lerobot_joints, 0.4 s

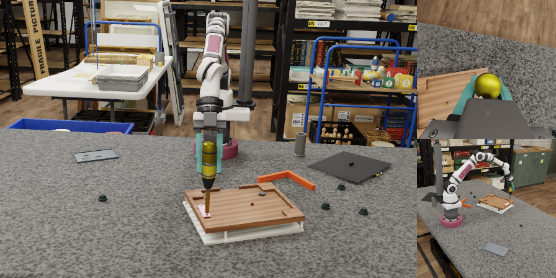R joints 2 41 76 -5 43 -22, 592 -5 182, 46 4 -89, 10 -100 0, 37. Camera 1596 27 608, -94 -3 -33, -5 100 4
{"j1.pos": 1.9, "j2.pos": 40.9, "j3.pos": 75.8, "j4.pos": -5.0, "j5.pos": 42.8, "j6.pos": -22.1, "grip.pos": 46}

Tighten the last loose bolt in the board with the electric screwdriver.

{"j1.pos": 2.3, "j2.pos": 40.0, "j3.pos": 77.9, "j4.pos": -3.6, "j5.pos": 40.8, "j6.pos": -22.6, "grip.pos": 1}
